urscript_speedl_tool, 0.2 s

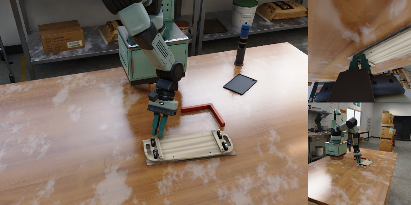R 15 746 834, -18 86 -47, 94 1 -35, 13. Camera 1541, 0 59 81, 100 0 0

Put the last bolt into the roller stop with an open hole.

speedl(in_tool([-0.002, 0.001, -0.004, 0.00, 0.00, 0.00]), a=5)
rq_move(219)
